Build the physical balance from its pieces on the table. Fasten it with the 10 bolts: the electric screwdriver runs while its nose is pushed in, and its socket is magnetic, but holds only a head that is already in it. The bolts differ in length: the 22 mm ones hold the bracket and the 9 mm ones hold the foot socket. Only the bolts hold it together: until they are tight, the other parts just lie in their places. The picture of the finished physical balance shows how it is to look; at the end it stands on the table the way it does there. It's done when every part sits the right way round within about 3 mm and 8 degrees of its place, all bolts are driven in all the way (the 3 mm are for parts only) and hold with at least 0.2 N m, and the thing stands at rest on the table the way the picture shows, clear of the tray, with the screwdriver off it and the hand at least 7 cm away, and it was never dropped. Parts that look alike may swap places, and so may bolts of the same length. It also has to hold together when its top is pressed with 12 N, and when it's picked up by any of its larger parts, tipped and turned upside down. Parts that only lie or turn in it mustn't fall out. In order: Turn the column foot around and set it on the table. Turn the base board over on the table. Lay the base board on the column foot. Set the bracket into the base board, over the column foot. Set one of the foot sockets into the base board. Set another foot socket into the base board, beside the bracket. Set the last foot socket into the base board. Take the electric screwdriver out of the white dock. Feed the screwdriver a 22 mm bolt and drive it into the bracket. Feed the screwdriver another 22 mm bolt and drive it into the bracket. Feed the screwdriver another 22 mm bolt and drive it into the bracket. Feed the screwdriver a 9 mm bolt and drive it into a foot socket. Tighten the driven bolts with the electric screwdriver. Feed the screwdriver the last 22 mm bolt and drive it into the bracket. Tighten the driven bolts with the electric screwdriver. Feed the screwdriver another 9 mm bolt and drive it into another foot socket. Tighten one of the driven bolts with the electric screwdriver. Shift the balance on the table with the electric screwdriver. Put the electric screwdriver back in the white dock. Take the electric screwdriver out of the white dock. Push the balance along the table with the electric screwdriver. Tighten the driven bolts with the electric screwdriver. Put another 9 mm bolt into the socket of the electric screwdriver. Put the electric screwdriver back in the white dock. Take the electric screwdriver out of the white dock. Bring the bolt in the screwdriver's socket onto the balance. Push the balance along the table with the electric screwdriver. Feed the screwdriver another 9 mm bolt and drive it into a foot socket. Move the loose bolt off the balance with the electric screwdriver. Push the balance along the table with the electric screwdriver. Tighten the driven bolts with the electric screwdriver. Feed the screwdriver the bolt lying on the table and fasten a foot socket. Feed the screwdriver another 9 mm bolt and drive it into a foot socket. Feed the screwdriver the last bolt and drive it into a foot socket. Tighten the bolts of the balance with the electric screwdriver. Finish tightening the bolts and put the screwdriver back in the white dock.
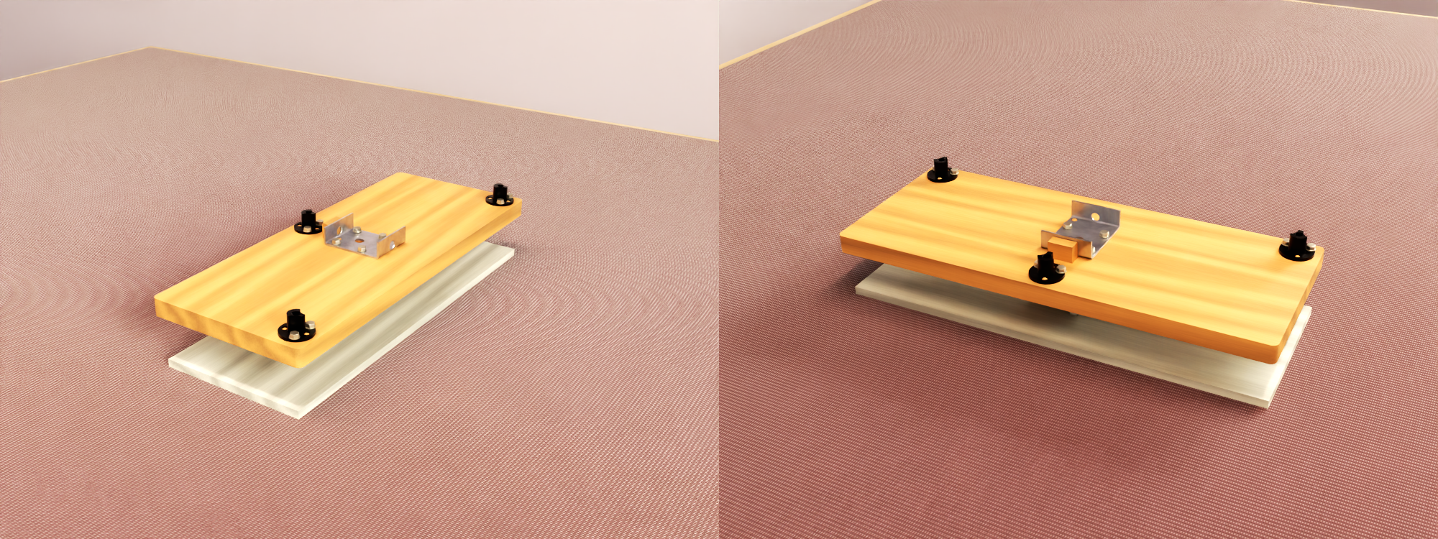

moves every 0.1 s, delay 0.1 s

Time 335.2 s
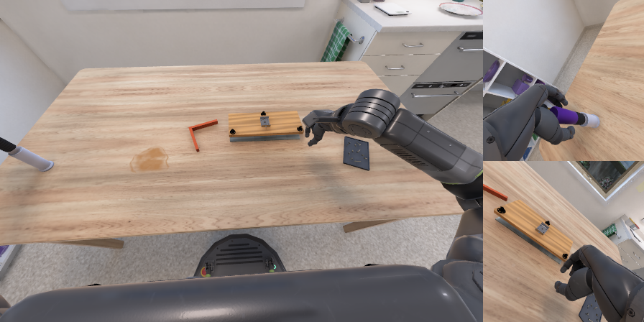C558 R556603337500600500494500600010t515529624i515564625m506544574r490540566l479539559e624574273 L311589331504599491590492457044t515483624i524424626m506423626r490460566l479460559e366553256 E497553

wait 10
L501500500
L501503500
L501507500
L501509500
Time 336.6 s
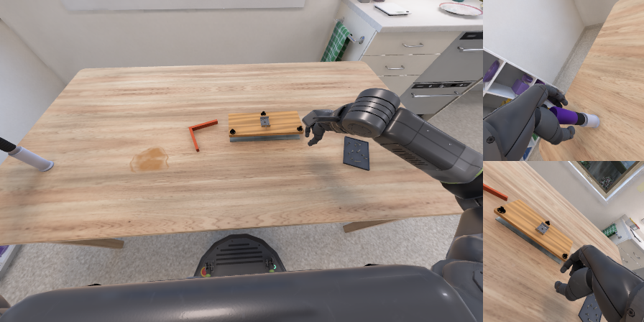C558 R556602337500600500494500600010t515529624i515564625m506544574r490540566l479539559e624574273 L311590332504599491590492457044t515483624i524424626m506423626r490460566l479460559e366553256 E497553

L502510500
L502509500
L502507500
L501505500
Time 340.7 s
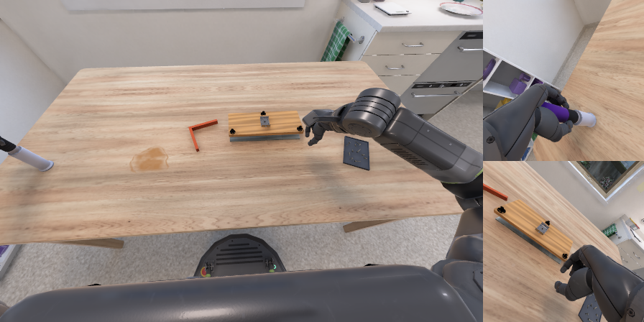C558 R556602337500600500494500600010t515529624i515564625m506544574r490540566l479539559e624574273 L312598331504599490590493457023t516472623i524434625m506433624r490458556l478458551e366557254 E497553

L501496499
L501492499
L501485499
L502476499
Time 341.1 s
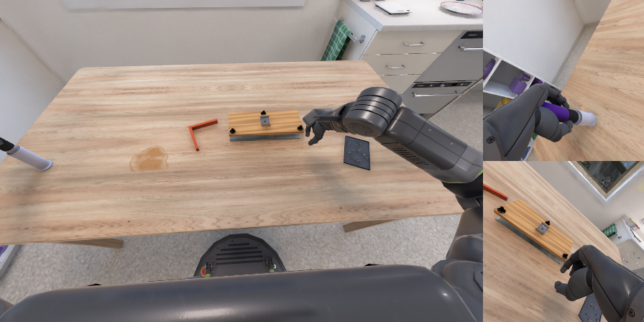C558 R556602336500600500494500600010t515529624i515564625m506544574r490540566l479539559e624574273 L312597331504599490590492457023t516472623i524434625m506433624r490458556l478458551e367560255 E497553

L502469499i498510497
L501466499
L501464500
L500463500
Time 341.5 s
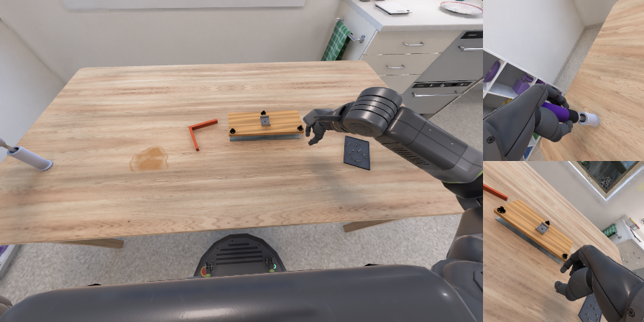C558 R556602336500600500494500600010t515529624i515564625m506544574r490540566l479539559e624574273 L312584331504599490590492457023t516472623i523434625m506433624r490458556l478458551e368556258 E497553

L500464499
L501465499
L502470499
L503478499
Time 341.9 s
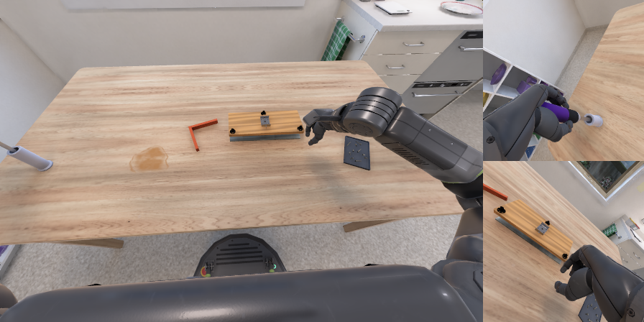C558 R556602336500600500494500600010t515529624i515564625m506544574r490540566l479539559e624574273 L312571331505599490590492457023t516472623i523434625m506433624r490458556l478458551e369551263 E497553

L502486499
hold
hold
hold
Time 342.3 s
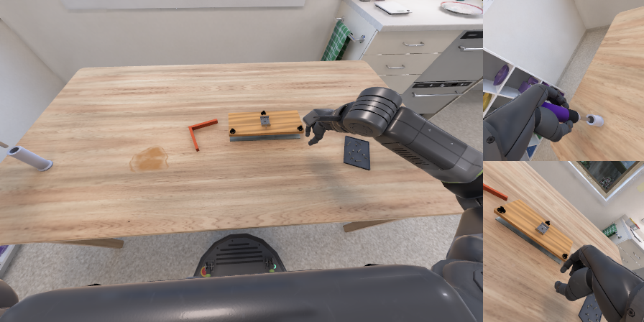C558 R556602336500600500494500600010t515529624i515564625m506544574r490540566l479539559e624574273 L312568331505599490590492457023t516472623i523434625m506433624r490458556l478458551e370550264 E497553

Lt501479493
Lm500510496
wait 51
B500498500
B501490500
Lt501479494 B501477501
B502464501
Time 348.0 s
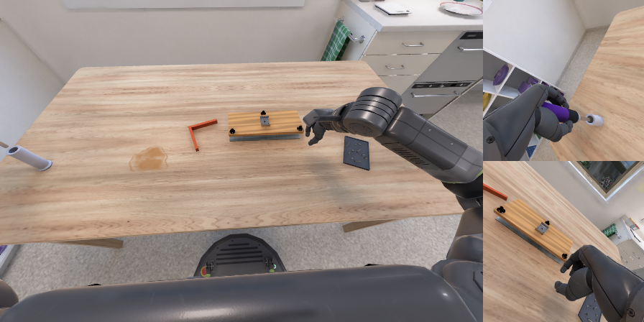C558 R557602336500600500494500600010t515529624i515564625m506544574r490540566l479539559e626574273 L313569331505599490590491457023t516472623i523434625m506434624r490458556l478458551e371550264 E497553

B503453501
B503445501
B503440501
B504437501
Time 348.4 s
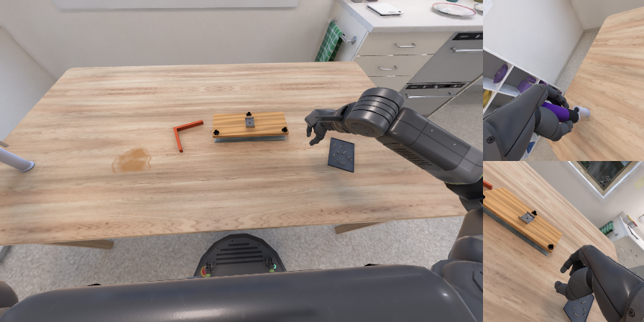C558 R566601339500600500494500600010t515529624i515564625m506544574r490540566l479539559e634572274 L322566332504599490590492458023t516472624i523434625m506434624r490458556l478458551e379548265 E497553

B504439502
B504443502
B503450501
B502460501
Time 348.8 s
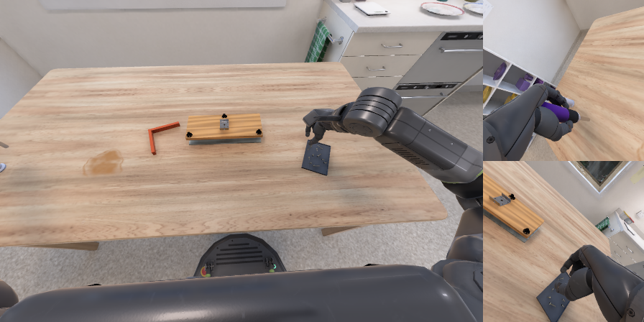C557 R559600338499600500493500600010t515529624i515564625m506544574r490540566l479539559e627572275 L315566330504599490591492458023t516472624i523434625m506434624r490458556l478458551e373548263 E497553

B501472501
B501486500
hold
hold
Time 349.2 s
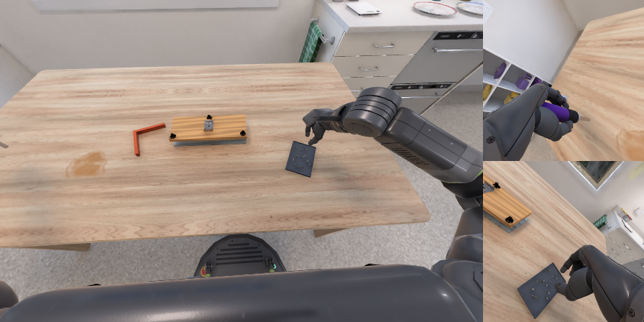C558 R557605337499600500494500600010t515529624i515564625m506544574r490540566l479539559e624576274 L313570331504599490590492458023t516472624i523434625m506434624r490458556l478458551e369553264 E497553

hold
hold
hold
hold
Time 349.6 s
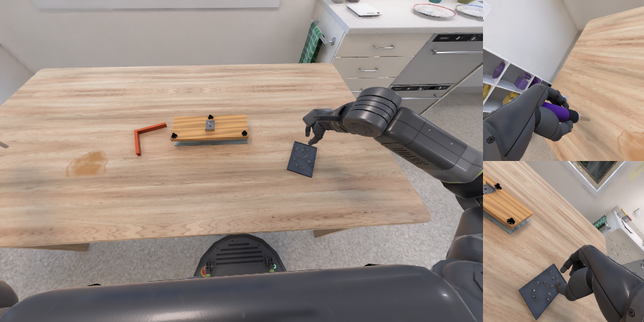C558 R554603336500600500492500600010t515529624i515564625m506544574r490540566l479539559e624575273 L310570326505599490591491459023t516472624i523434625m506434624r490458556l478458551e369551260 E497553

hold
hold
hold
hold
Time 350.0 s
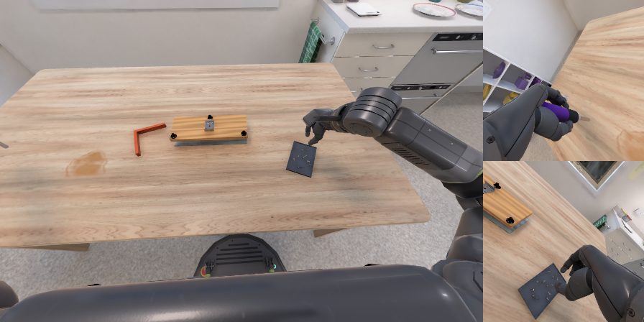C558 R553604336500600500492500600010t515529624i515564625m506544574r490540566l479539559e623575274 L309570326505599490591492459023t516472624i523434625m506434624r490458556l478458551e368552260 E497553

hold
hold
hold
hold
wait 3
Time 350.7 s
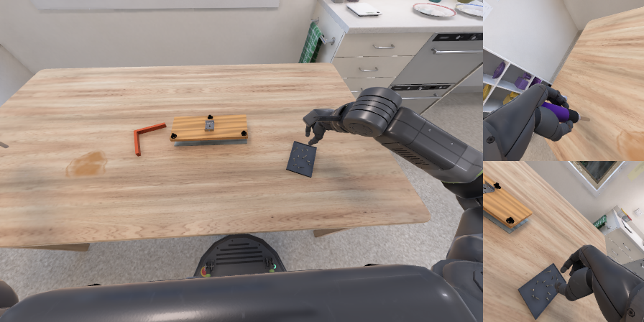C558 R554604336500600500492500600010t515529624i515564625m506544574r490540566l479539559e623575273 L310570326505599490591492459023t516472624i523434625m506434624r490458556l478458551e368551260 E497553

hold
Lm500511495
hold
hold
Lm499510496
hold
Lt502479493
hold
hold
hold
Lt501479493
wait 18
Rt500498501i500503501
Rt500489502i499514502
Rt500475502i499528502
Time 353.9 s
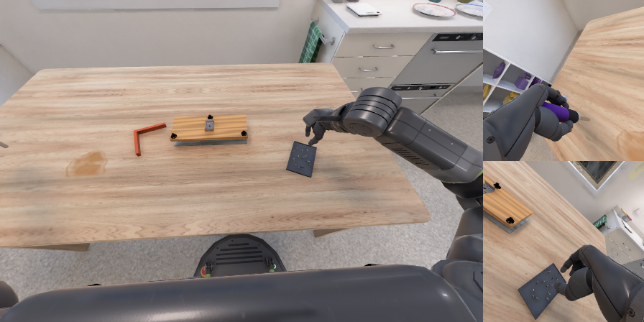C558 R554604336500600500492500600012t515528625i515566626m506544574r490540566l479539559e623575273 L310570326505599490591492459023t516472624i523434625m506434624r490458556l478458551e368551260 E497553

Rt501468499i500531499 Lt500479493
Rt500470497i501526496
hold
Lt501479493
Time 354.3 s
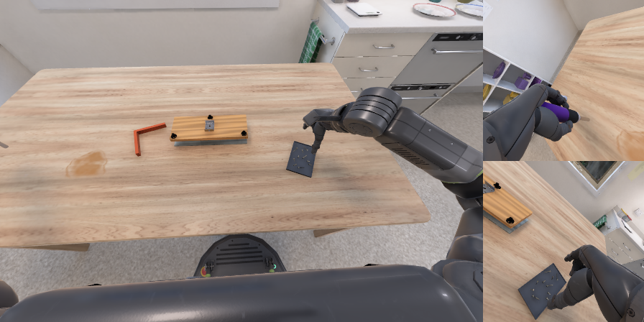C558 R554604336500600500492500600065t515493624i515601625m506544574r490540566l479539559e623575273 L310570326505599490591492459023t516472624i523434625m506434624r490457556l478458551e368551260 E497553

hold
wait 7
Rt500502501i500499501
Rt500501500i500499500 L504498499
R502500500 L508498499500502500500
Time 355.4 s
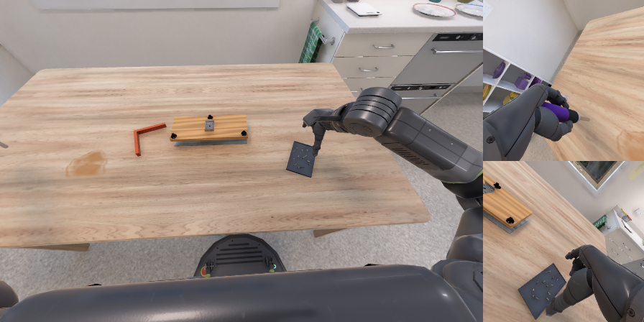C558 R554604336500600500492500600070t515489623i515604624m506544574r490540566l479539559e623575273 L310570326505599490591492459023t516472624i523434625m506434624r490457556l478458551e368552259 E497553

R504502500t500503501i500497501 L517498500500504500500
R506503500500501500500 L526497500500505500500
R508505500t500504502i500494502 L538497500500507500500
R510506501500501500500t500507502i500490502m500500498r500500499l500500499 L547498501500509500500
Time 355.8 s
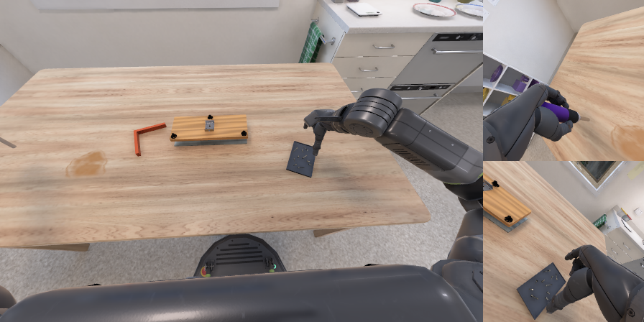C558 R555605336500600500493500600065t515492624i515600625m506544574r490540566l479539559e624575272 L320570326504599490588492453023t516472624i523434625m506434624r490457556l478458551e367555254 E497553

R511508502500501500500t500515503i500482503m500500497r500500497l501501498 L553498501500511500500
R511508502t501527503i501473501m500500497l501500497 L556496501500511499500
R510509502500501500500i501478500m500500497r500500497l501500497 L555496501500511499500
R510508502500502500500t501523499i502480497m500500497r500500497l500500498 L555497501500511499500
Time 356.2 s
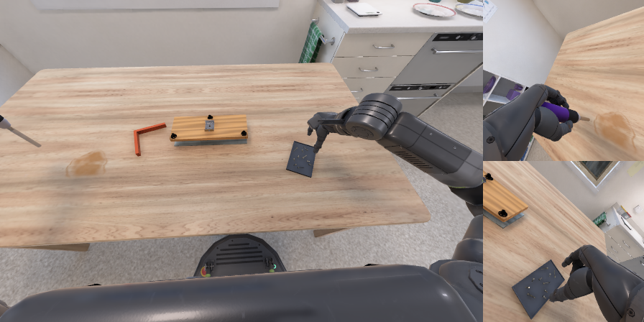C558 R559608337500600500494500600032t515513628i516576628m506544571r490540563l479539557e625575270 L338570328502599490581492442023t516472624i523434625m505434624r490457556l478458551e365557250 E497553

R510508502t500508498i501494498m500500497r500500497l500500498 L555498502500512499500e499500496
R511508502t501512496i501490496m500500497r500500497l500500498 L556497502500512499500
R511509503501501501500t500501497i500500498m500500497r500501497l500501498 L557496502500511499500
R511509503501502501500t501509495i501493493m500500497r500501497l500501498 L558496503500511499500
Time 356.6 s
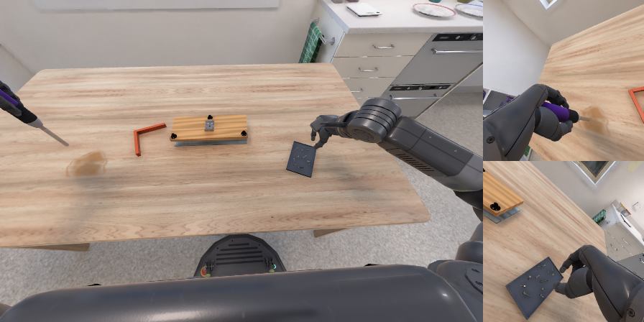C558 R563612339500600500496500600007t516530625i517561624m506544567r490540559l479539554e626574267 L360570329501599490571492430023t516472624i523434625m505434624r490457556l478458551e364558248 E497553

R511509502500502500500t500500498i500501496m500500497r500501497l500501498 L559497503500511499500
R511508502t500505497i500497495m500500497r500501498l500501498 L559497503500512499500
R511508502500501500500t499497500i499505499m500501497r500501498 L557497503500512499500e507500519
R510508502500501500500t500503499i500499498r500501499l500501499 L555497504500511499500e507494519
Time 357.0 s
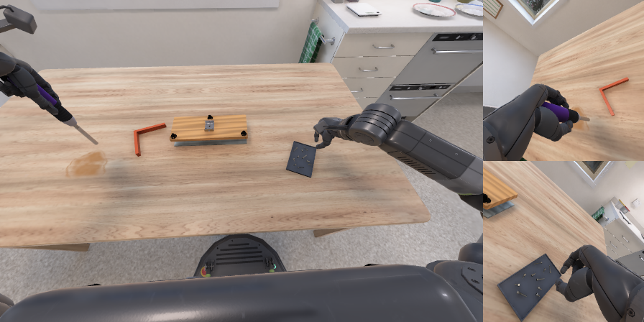C558 R566616340499600500498500600002t517534621i517559618m506544563r490542556l479541551e628574264 L383570331499599490558492419023t516472624i523434625m505434624r490457556l478458551e366560254 E497553

R510508502500501500500t500476501i499516496m500498509r500499506l501497506 L555498504500511500500e507489519
R510508502500501500500t501484494i499513492m500499511r500498510l500498508 L555500503500511500500e508489520
R510509502500502500500t499480495i498518495m500500510l500499508 L555500502500511499500e510491522
R509509502t499495487i500505494l500500504 L555499501500511499500m501510495e512488523
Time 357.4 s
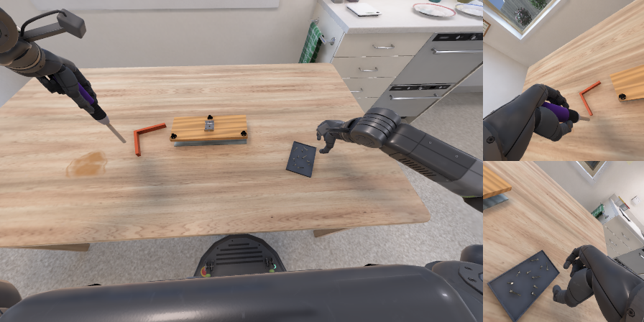C557 R574620342499600500501500600024t517518619i516572612m506543571r490540563l479539557e631574262 L408571336497599490544492411023t516472624i523434625m505434624r490457556l478458551e372558266 E497553

R509508502t500504489i501495497 L555498501500512499500e514485524
R510507502500501500500t500509491i501491497r500500501 L554498502500512500500e515483525
R509507501500502500500t501509496i501490499 L555498502500511500500m500510496e519486528
R507506501t501510499i501494500 L554497502500511499500e521484527
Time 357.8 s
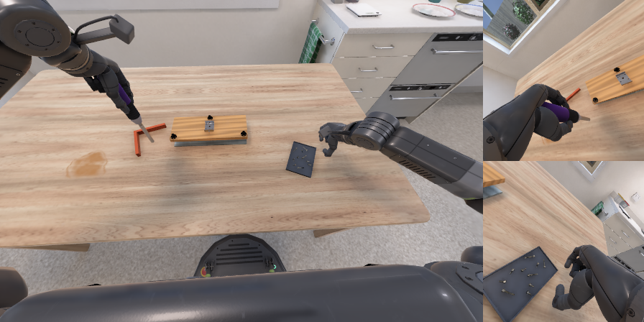C557 R578625343499600499504501600019t517522606i517568608m506543574r490540566l479539560e631574261 L433572337496599490527492404023t516472624i524434625m507433624r490457556l478458551e379551279 E497553

R504503501t501508500i501495500 L549497502501510499500
R502503500i500495500 L540499501500508500500
Rt500503500i500499500 L530498500500506500500
R500499499t500500499i501494498m500500499r500500499l500500499 L519497500500504499500e510496511
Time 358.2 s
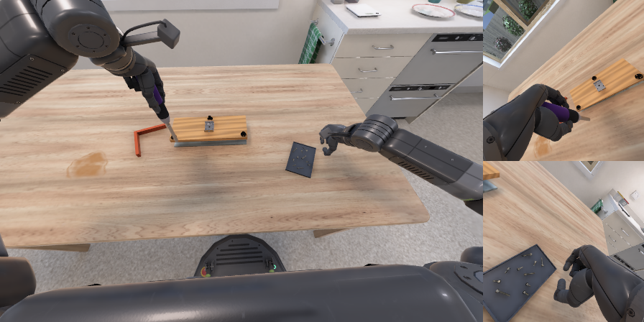C557 R579627344499600499504501600008t518530607i518563608m506543574r490540566l479539560e631574260 L448572338495599491516492402023t516472624i524434625m507433624r490457556l478458551e386549287 E497553

Rt500507496i502488495m500500497r500500497l500500497 L510497499
Rt501513493i503483491m500500497l501500497
Rt501512495i502490495m500500497r500500497l501500497 L500497499
Rt500496503i498509505m500500502r500500502l500500502 Lt502479493
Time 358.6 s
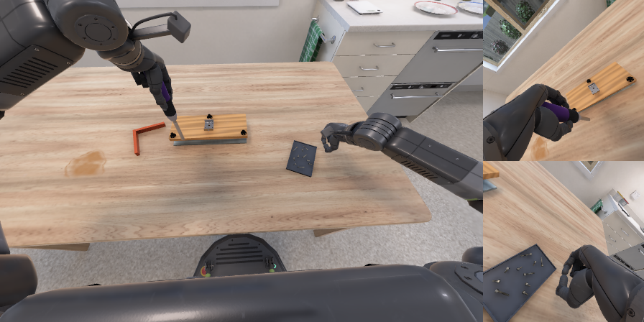C558 R579625343499600500504500600000t518539602i521551603m506543571r490540563l480539557e631573259 L453570338495599491514492401023t516472624i524434625m507433624r490457556l478458551e389546289 E497553

Ri498510505m500500504r500500502
Rm500500502r500500502
Ri499503501m500500501r500500501
hold
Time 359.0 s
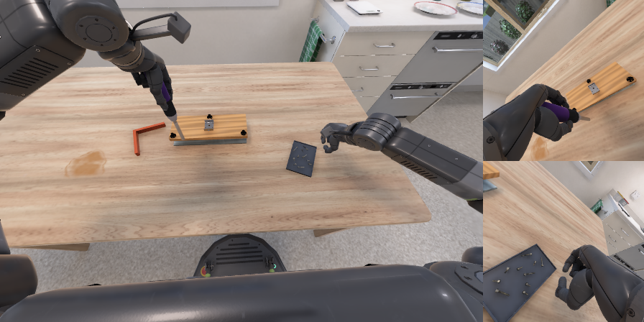C558 R579625343499600499504501600004t518533606i518560607m506543574r490540565l479539559e631573260 L452570338495599491514492401023t516472624i524434625m507433624r490457556l478458551e389546289 E497553

Rt500500501
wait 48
Lt502479492
hold
Lt502479493
hold
hold
hold
hold
hold
hold
hold
hold
R499499499500498500500
R498499499500495501500
R495501500499490502500
